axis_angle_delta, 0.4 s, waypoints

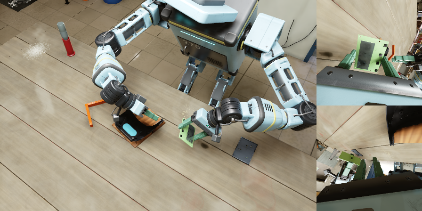R 540 14 165, -36 62 -70, -37 -78 -50, 22. L 514 167 147, 33 -56 -76, 19 -75 64, 74. Base. Camera 1036 376 1062, -49 -34 -80, -56 83 -1

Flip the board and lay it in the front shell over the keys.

right position: -0.3 3.3 6.2; rotation: 0.70 0.70 -0.15 28.3
left position: -1.0 -1.3 6.0; rotation: -0.66 -0.72 -0.22 24.9; gripper: 7.0
base: 0.0 0.0 0.0
